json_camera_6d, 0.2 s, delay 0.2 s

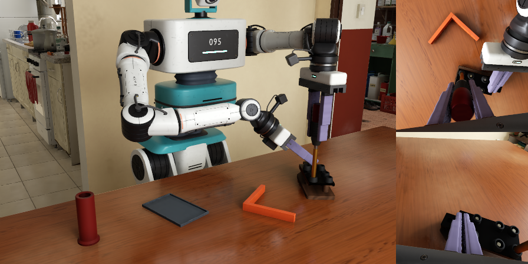R 336 84 1175, 78 56 28, 15 28 -95, 3. L 309 5 1035, 0 96 29, -34 -27 90, 32. Base. Camera 480, 0 -96 -29
{"right": {"position": [0.336, 0.084, 1.175], "rotation": [0.613, -0.779, -0.132, 0.146, 0.276, -0.950], "gripper": 0.003}, "left": {"position": [0.309, 0.005, 1.035], "rotation": [-0.939, 0.101, -0.330, -0.345, -0.267, 0.900], "gripper": 0.032}, "base": [0.000, 0.000, 0.000]}

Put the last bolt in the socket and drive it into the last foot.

{"right": {"position": [0.334, 0.094, 1.177], "rotation": [0.632, -0.764, -0.130, 0.145, 0.281, -0.949], "gripper": 0.007}, "left": {"position": [0.309, 0.012, 1.036], "rotation": [-0.939, 0.100, -0.329, -0.344, -0.268, 0.900], "gripper": 0.022}, "base": [0.000, 0.000, 0.000]}
